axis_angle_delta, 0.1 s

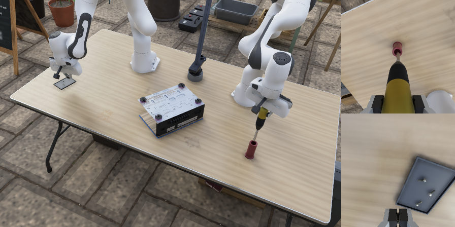R 449 -653 68, -5 9 -100, 8 -99 -9, 3. L 489 490 300, 0 0 -100, -34 -94 0, 37. Camera 1611 506 1215, -68 -28 -68, -42 91 5

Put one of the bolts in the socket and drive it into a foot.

right position: -0.4 3.4 1.7; rotation: 0.65 0.51 -0.56 9.9; gripper: 0.5
left position: -0.5 -3.3 3.7; rotation: 0.00 0.00 -1.00 1.0; gripper: 0.0
